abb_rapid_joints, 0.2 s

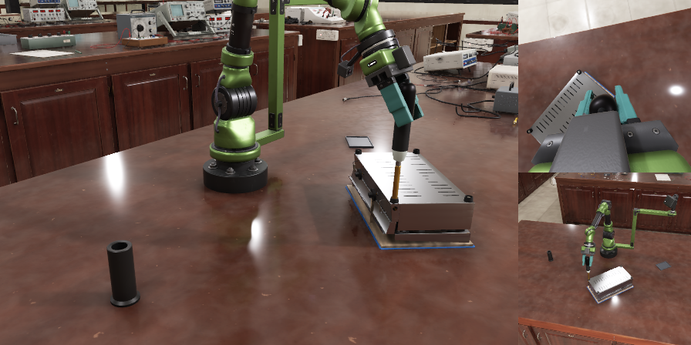R joints 11 7 0 101 -5 48 -28, 474 -71 266, 52 -1 -85, 0 -100 1, 39. Camera 789 -906 479, -58 74 -35, 79 62 0
MoveAbsJ [10.7,6.5,-0.1,101.4,-4.9,47.8,-28.0], vmax, fine, tool0;
g_MoveTo 38.9;

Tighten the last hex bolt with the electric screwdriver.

MoveAbsJ [10.8,6.8,0.0,101.7,-4.5,47.7,-28.1], vmax, fine, tool0;
g_MoveTo 29.2;
